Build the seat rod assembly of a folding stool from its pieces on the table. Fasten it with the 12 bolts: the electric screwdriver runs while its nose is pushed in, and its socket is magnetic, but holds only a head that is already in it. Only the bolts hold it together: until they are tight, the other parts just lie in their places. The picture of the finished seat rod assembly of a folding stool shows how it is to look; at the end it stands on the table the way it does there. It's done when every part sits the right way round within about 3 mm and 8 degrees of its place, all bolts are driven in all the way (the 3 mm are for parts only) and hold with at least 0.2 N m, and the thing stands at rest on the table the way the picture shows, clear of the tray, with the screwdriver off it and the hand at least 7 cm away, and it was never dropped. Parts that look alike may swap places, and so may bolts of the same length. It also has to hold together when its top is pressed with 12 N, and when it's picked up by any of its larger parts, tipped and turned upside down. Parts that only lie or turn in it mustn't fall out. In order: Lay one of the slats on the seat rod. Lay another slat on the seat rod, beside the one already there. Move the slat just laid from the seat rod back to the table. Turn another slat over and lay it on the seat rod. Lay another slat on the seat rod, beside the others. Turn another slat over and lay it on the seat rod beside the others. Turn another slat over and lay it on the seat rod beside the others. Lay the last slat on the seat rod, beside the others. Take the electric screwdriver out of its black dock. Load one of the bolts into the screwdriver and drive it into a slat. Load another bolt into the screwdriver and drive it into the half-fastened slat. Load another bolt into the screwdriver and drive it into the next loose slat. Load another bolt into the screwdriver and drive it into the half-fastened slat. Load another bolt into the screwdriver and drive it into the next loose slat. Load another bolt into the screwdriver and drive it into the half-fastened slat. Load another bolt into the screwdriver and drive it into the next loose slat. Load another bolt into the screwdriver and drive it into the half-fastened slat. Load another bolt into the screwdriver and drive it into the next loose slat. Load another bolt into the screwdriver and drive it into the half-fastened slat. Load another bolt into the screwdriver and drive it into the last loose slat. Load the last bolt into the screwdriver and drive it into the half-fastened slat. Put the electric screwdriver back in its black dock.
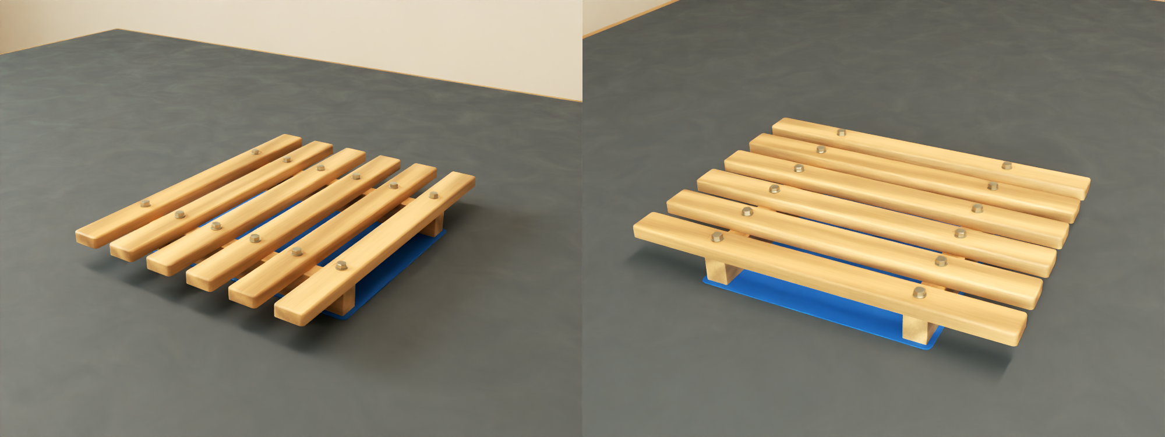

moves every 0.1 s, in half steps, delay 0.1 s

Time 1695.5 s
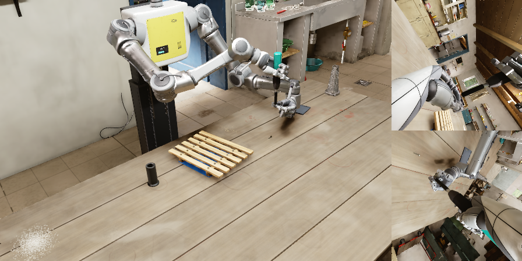C530 R585635583571531436547546575000t525583620i525577590m506549577r488546576e457635583 L575676594413472459457501590000t519453621i520444623m507451568r489453560e548676703

Lt500493497
Lt501492497i502509495
Lt501492497
Lt501492497
Lt500493497
Lt500493497
Lt500492497
Lt500492497
Lt500492497
Lt500492497
Lt500492497
Lt500492497
Lt500492497
Lt500492497
Lt500492497
Lt500492497
Lt500492497
Lt500492497
Lt500492497
Lt500492497
Lt500492497
Lt500492497i501510495
Lt500492497
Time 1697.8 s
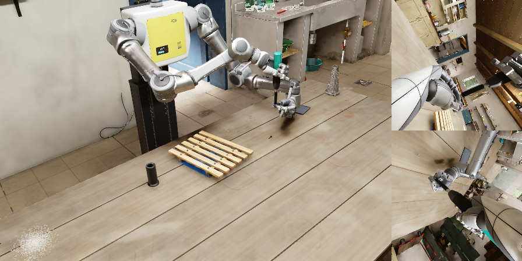C530 R585635583571531436547546575000t525583620i525577590m506549577r488546576e457635583 L575676594413472459457501590000t519453622i520444623m507451568r489453560e548676703

Lt501492497
Lt501493497i502508496r500501501
Lt500494497m500500501
Lt500494497m500501501r500501502
Lm500501502
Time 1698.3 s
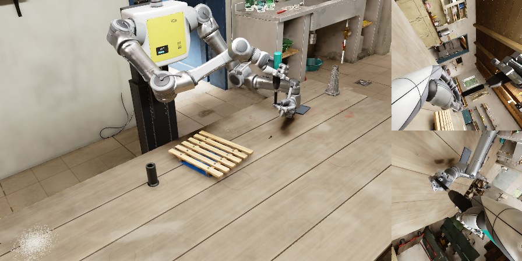C530 R585635583571531436547546575000t525583620i525577590m506549577r488546576e457635583 L575676594413472459457501590000t519453622i520444624m507451568r489454560e548676703

Lt501492497i501509495
Lt501492497m499500500
Lt500492497m500500499r500500499
Lt501493498i500508496
Lt501494498m500500501r499500500
Li500507496m500500501r500500501
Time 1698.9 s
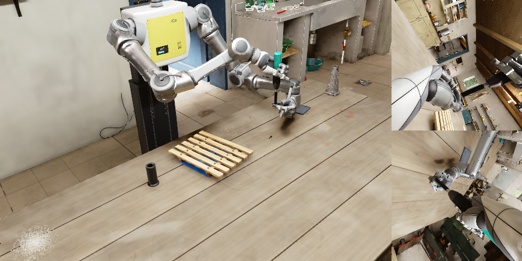C530 R585635583571531436547546575000t525583620i525577590m506549577r488546576e457635583 L575676594413472459457501590000t519453622i521444624m507452569r489454561e548676703

Lt500496498i500505497m500500502r500501502
Lt500495498m500500503r500501502
Li501506497r500501502
Lt501494497i502507496m500500501r500500501
hold
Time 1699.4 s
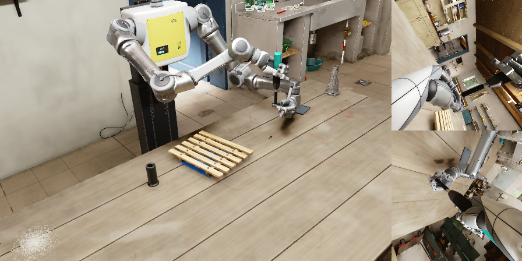C530 R585635583571531436547546575000t525583620i525577590m506549577r488546576e457635583 L575676594413472459457501590000t519453622i520444624m507452572r489455563e548676703

Lt501494498m500500499
Lt501492497i501509495m500500499r500499499
Lt501492497m500500498r500499498
Lt500493497i500508496
Lt500493497
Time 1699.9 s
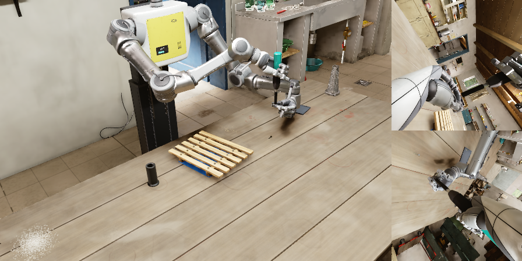C530 R585635583571531436547546575000t525583620i525577590m506549577r488546576e457635583 L575676594413472459457501590000t519453622i521444624m507452570r489454562e548676703

Lt501493497
Lt500494497i501507496m500500501
Lt500494498r500500501
Lt501493497
Lt501492497i502508496
Lt501493497
Lt501493497
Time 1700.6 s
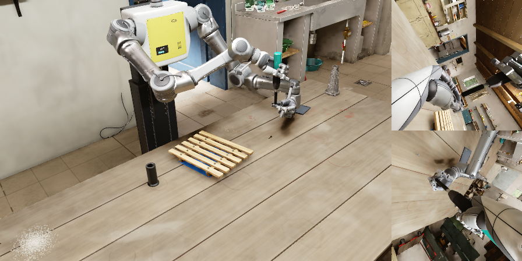C530 R585635583571531436547546575000t525583620i525577590m506549577r488546576e457635583 L575676594413472459457501590000t519453622i520444624m507452570r489454563e548676703

Lt501494497i501507496
Li500507496
hold
Lt501492497i501508495
Lt501491497i502509495m500500499r500500499
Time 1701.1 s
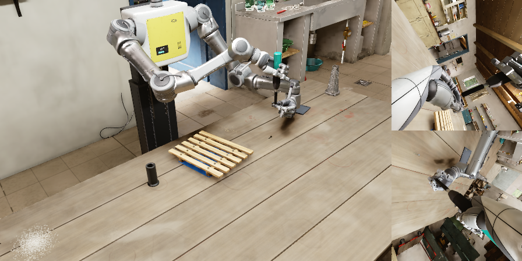C530 R585635583571531436547546575000t525583620i525577590m506549577r488546576e457635583 L575676594413472459457501590000t519454622i520445624m507452571r489454563e548676703

Lt501491497
Lt501492497i501508496
Lt500494498i500506497
Lt500495498m500500501r500500501
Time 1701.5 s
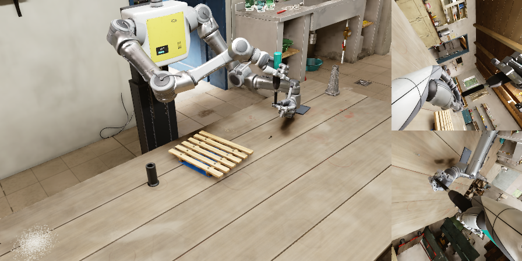C530 R585635583571531436547546575000t525583620i525577590m506549577r488546576e457635583 L575676594413472459457501590000t519453622i520445624m507452570r489454562e548676703

Li501506497m500500502r500501501
Lt500495498r500501502
Lm500500502r500501502
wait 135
R496494500 L501498503
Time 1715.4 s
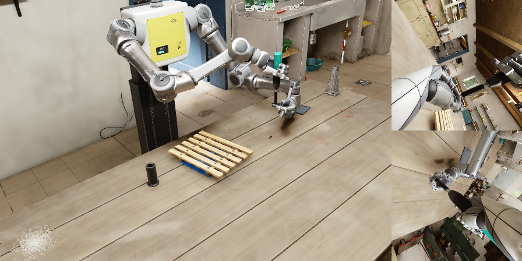C530 R585635583571531436547546575000t525583620i525577590m506549577r488546576e457635583 L575676594413472459457501590000t519454622i520444624m507453572r489455565e548676703

R494490501 L513502509
R494484501 L525506516502500497500
R496476500 L526512519509498487500t500498499i500503498m500500502r500500502
R493470496 L518514516515498476500t499504500i499497499m499499504r500501505
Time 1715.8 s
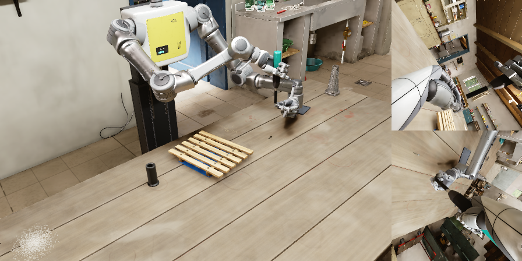C530 R585633583571531436547546575000t525583620i525577590m506549577r488546576e457634583 L579677596413474459457500590000t519454622i520444624m507453572r489455565e550674703

R480474487 L506510513519496470500t499507500i499494500m499499505r500501506
R465482477 L496506509521496468500r500501505
R456492472 L491506506521496468500
R455496466502502501500 L491506506519496470500i500499500m500500502
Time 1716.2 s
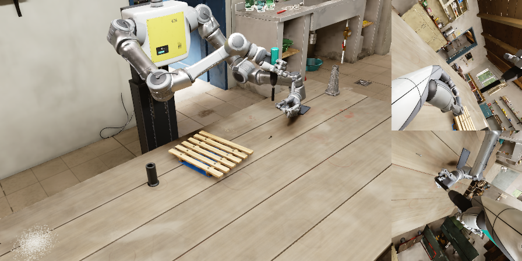C530 R580629579571531436547546575000t525583620i525577590m506549577r488546576e454632580 L581681599411500455455497589000t518460622i519439624m506452577r489456571e554673710

R457498467 L491508506519496470500
R456500469 L493508507521496468500
R456500469 L491508506521496468500m500501501
R454498468 L489508502519496470500m500501501
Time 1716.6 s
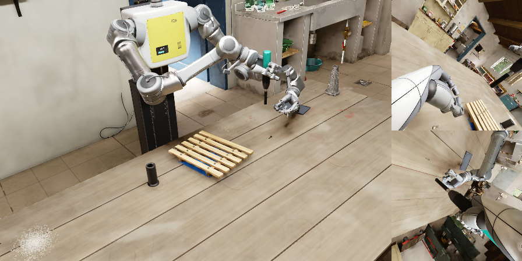C530 R571629572570531436548546575000t525583620i525577590m506549577r488546576e445633575 L581685601416527454451495587000t518461622i519438624m507452579r489457572e556673717

R453500470502502501500 L489506502519496470500m500501501
R454502468 L490506505521496471500
R457500467e462508490 L491508506521496468500
R455500466500502500500 L491510503521498468500
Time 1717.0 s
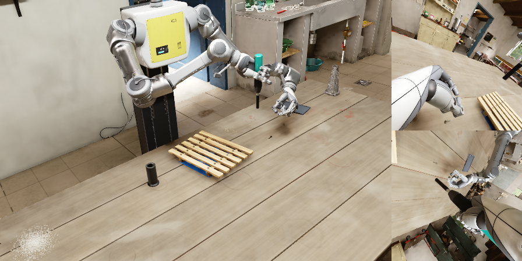C530 R562630565570531435548546574000t525583620i525577590m506549577r488546576e435633571 L580688602426552458447493584000t518461622i519438624m507453580r489457572e559671721

R454500468 L489508502519498470500
R456500469 L489508502519496470500
R457500470 L489510502521496468500
R457500470 L489512502521496468500
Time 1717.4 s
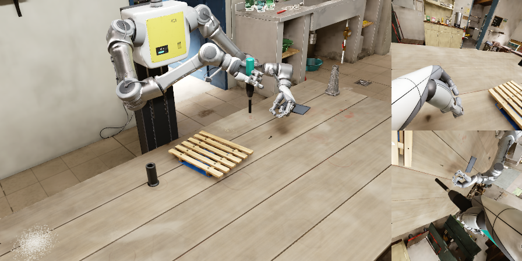C530 R552630558569530435549546574000t525583620i525577590m506549577r488546576e426635568 L580691603442574466443493582000t518461622i519438624m507453580r489457572e560670722

R456502469502502501500 L489510502519496470500
R457500467 L488510504521496471500
R457500467 L486512503522498469500
R455498466 L487514501521498468500
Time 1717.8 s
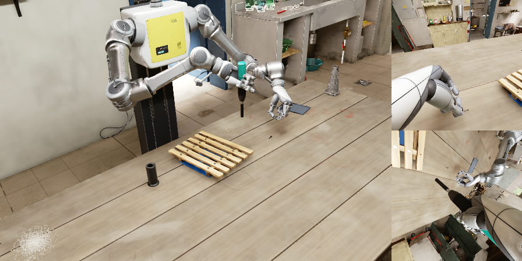C530 R545631552569530434550546574000t525583620i525577590m506549577r488546576e416634566 L579693604459588475439494579000t518461622i519438624m507453580r489457572e560670720

R454496468 L490514501519496470500
R457496470502502501500 L489516502521496471500
R461498472 L489520502522498469500
R466498476 L490524501519498470500
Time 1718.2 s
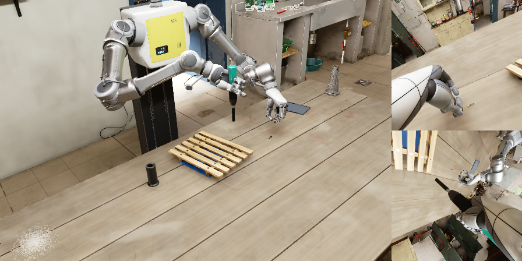C530 R534632544568531434550546573000t525583620i525577590m506549577r488546576e406632564 L578697605484598491436496577000t518461622i519438624m507453580r489457572e559669715

R470498481 L492534502514498478500
R476500485 L495542504510498485500
R483498489 L495542504
R490498494 L496534502
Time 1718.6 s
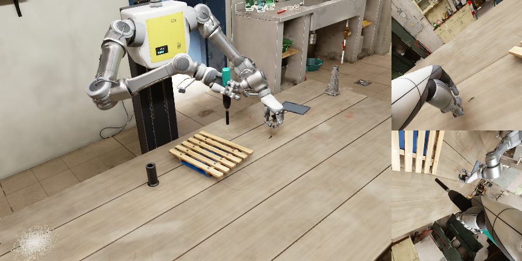C530 R528632539568531434550546573000t525583620i525577590m506549577r488546576e399630564 L577705606499600501434498575000t518461622i519438624m507453580r489457572e557671711

R494498498 L499518502
hold
hold
hold
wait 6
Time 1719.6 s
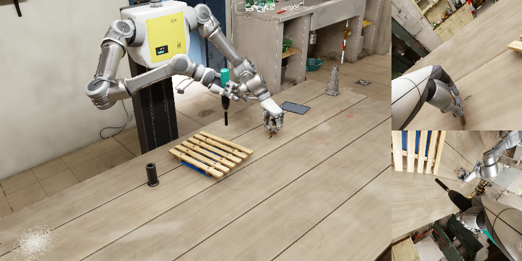C530 R527632538568531434550546573000t525583620i525577590m506549577r488546576e398629564 L577708606499600501434498575000t518461622i519438624m507453580r489457572e555672711

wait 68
L496504500
L490512494500502500500
L487518487501504498500
L485520483501506498500
L488518490
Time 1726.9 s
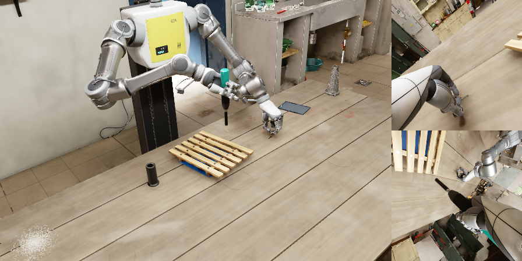C530 R527632538568531434550546573000t525583620i525577590m506549577r488546576e398629564 L576710605499600501435498576000t518461622i519438624m507453580r489457572e554673710

L494514498
L499510502
L499508502
L499506502
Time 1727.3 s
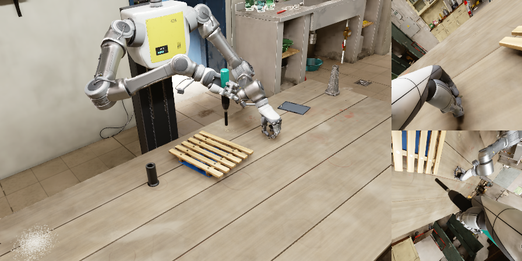C530 R527632538568531434550546573000t525583620i525577590m506549577r488546576e398629564 L574715602499600502437498577000t518461622i519438624m507453580r489457572e553673708

L498506503
L498504503
L499502502
L499502502t500499500i500501500
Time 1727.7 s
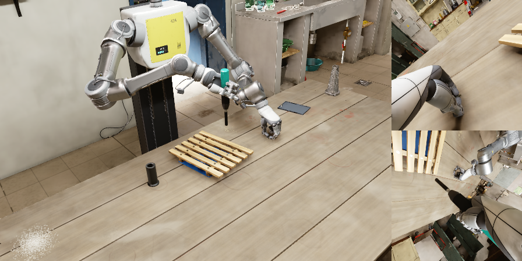C530 R527632538568531434550546573000t525583620i525577590m506549577r488546576e398629564 L574716602499600502437498577000t518461622i519438624m507453580r489457572e552674709

Lt500497499i500503499r500500499
Lt501494498i501505498m500500497r500500497
Lt501492497i502508496
Lt500492497i501508496m500500496r500500497
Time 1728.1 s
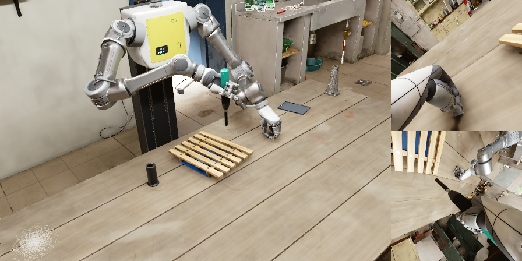C530 R527632538568531434550546573000t525583620i525577590m506549577r488546576e398629564 L574717602499600502437498577000t519457621i520442622m507453578r489456570e552674709

Lt500495498i500505498m500500497r500500497
Lt500494498m500500497r500500497
Lt500494498m500500497r500500497
Lt500496499i500503499m500500497r500499497
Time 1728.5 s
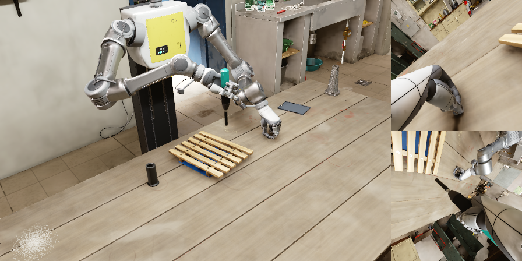C530 R527632538568531434550546573000t525583620i525577590m506549577r488546576e398629564 L574717602499600502437498577000t519456621i520443622m507453575r489456566e552674709

Lt500498499i500501500m500500497
Lt500498499m500499499r500499499
L501496503t500498499m500500501r500499501
L501492503t500497499i500502500r500500501e508494498
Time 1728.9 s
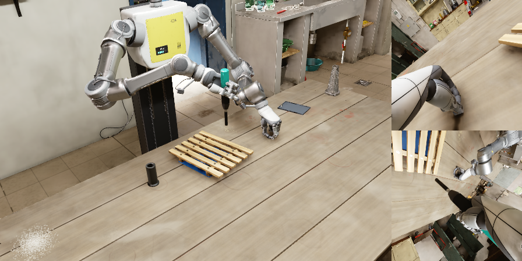C530 R527632538568531434550546573000t525583620i525577590m506549577r488546576e398629564 L574717602499600502437498577000t519457621i520443622m507452571r489455564e552674709

L501484503t500496499i501503499
L500476504t500495498i501505498m500499499r500500499
L501468503t500494498i501506498m500499498
L501466503t500493497i501507497r500499498
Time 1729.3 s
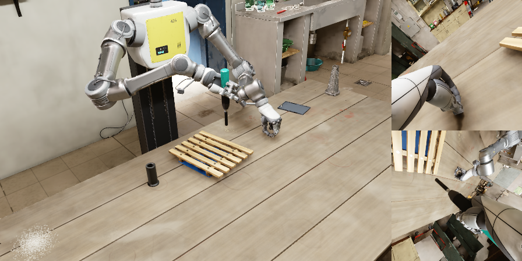C530 R527632538568531434550546573000t525583620i525577590m506549577r488546576e398629564 L574713603499600502437498577000t519456622i520443623m507452572r489455564e554673709

L501476503t500492497i501507497m500500498r500499498
Lt501491496i501508496m500500498r500499498
L500496500t501490496r500499498
Lt501490496m500499498
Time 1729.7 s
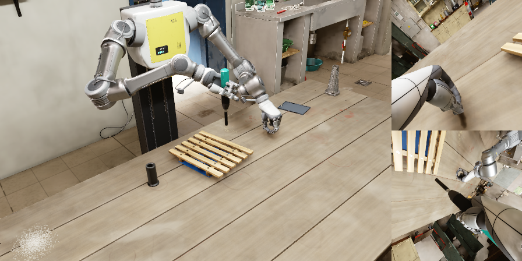C530 R527632538568531434550546573000t525583620i525577590m506549577r488546576e398629564 L575709603499600502437498577000t519456622i520444623m507452569r489454562e555672708

Lt501490496
Lt501490496
Lt501490495
Lt501490495
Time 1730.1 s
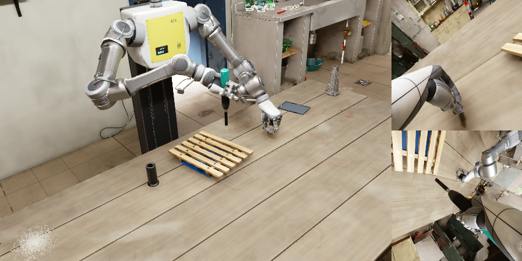C530 R527632538568531434550546573000t525583620i525577590m506549577r488546576e398629564 L575709603499600502437498577000t519456622i520444623m507451568r489453561e555672708

Lt501490495
Lt501490495
Lt501490495
Lt501490495
Lt501490495
Lt501490495
Lt501490495
Lt501490495
Lt501490495
Lt501490495
Lt501490495
Lt501490495
Lt501490495
Lt501490495
Lt501490495
L498502503t501490495
L498512503t501490495
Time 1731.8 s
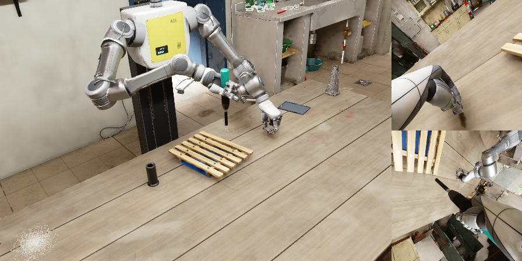C530 R527632538568531434550546573000t525583620i525577590m506549577r488546576e398629564 L575709602499600502437498577000t519456622i520444623m507451568r489453561e555672708

L499520502t501490495
L499522502t501490495
L499518502t501494497i501504498
L501510503t500499500i500501500
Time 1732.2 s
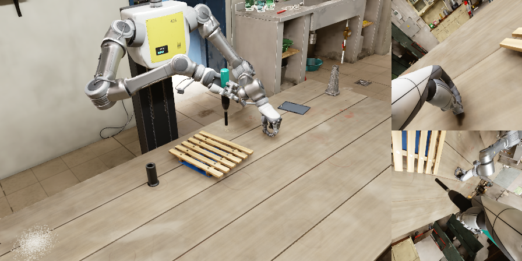C530 R527632538568531434550546573000t525583620i525577590m506549577r488546576e398629564 L574714602499600502437498577000t519456622i520444623m507451568r489453561e554673709

Lt500501500i500499500
L499498502
Lt500502500i500498500
Lt499503500i499497500m500500502r500501503
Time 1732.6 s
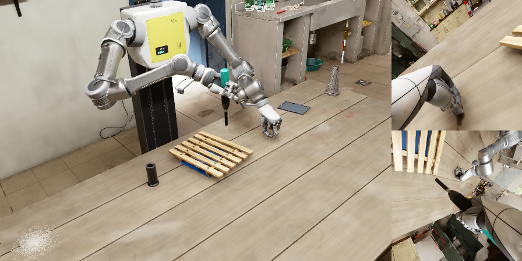C530 R527632538568531434550546573000t525583620i525577590m506549577r488546576e398629564 L574715602499600502437498577000t518457622i520443623m507451568r489453561e553673709

Lt499505500i499495501m500502507r500501505
Li499495501m500503506r500501506
Lm500503505r500501506
Lm500501504r500501505
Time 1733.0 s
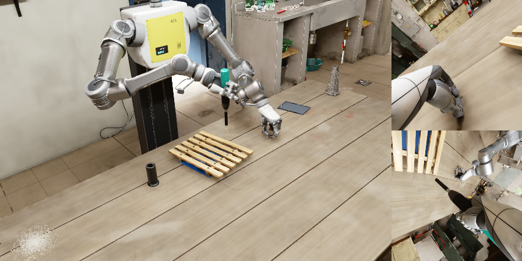C530 R527632538568531434550546573000t525583620i525577590m506549577r488546576e398629564 L574715602499600502437498577000t518462622i519437624m507454574r489455566e553673709

L499494502m500500502r500502504
L498484503m500500502
L498474503m500500502
L499470502
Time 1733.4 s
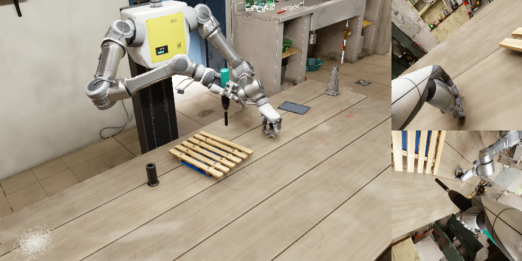C530 R527632538568531434550546573000t525583620i525577590m506549577r488546576e398629564 L574713603499600502437498577000t518462622i519436624m507455577r489457571e553673709

L500474500m500499502
hold
Lm500499502
hold
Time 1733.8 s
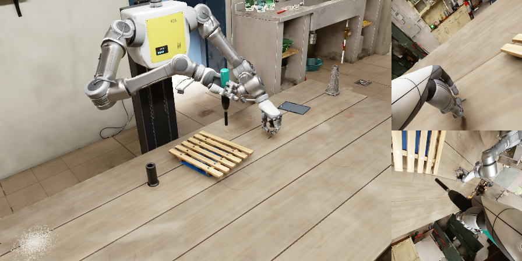C530 R527632538568531434550546573000t525583620i525577590m506549577r488546576e398629564 L574709602499600502437498577001t518462622i519436624m507454579r489457571e554672708

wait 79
L501498503t500499500i500502500
L501510503499506502500t500497499i500504498m499499500
L500520504499510502500t500494498i501506497m500500497r500499497e509496508
L501522506498508499500t500499500i500501500m500499500r500500501
L502520504498504499500i500498501m500500501r500500501
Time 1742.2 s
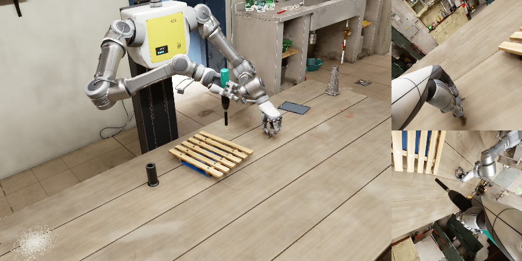C530 R527632538568531434550546573000t525583620i525577590m506549577r488546576e398629564 L574711602499600502440498580000t518459622i519440623m507453579r489457570e555672709

L501514503
L496508502
L498506503
L499506502
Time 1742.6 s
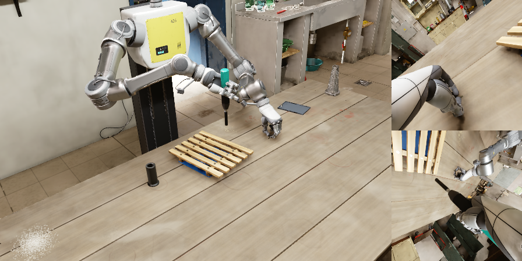C530 R527632538568531434550546573000t525583620i525577590m506549577r488546576e398629564 L575715603499600501441499581000t518460622i519438624m507453580r489457571e555673710

L499506502
L499504502
hold
L498500503
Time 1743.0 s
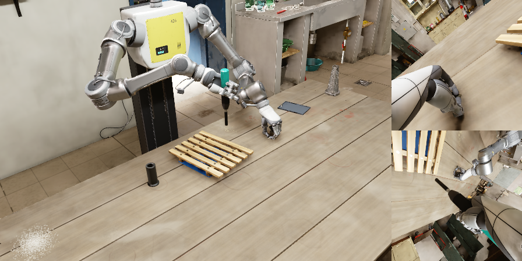C530 R527632538568531434550546573000t525583620i525577590m506549577r488546576e398629564 L575716603499600501441499581000t518460622i519438623m507453580r489457571e554673710

Lt500499500i499501500
Lt500498500i500501500
Lt500495498i500504498m500500498r500500498
Lt500492497i501507497m500500496r500500497
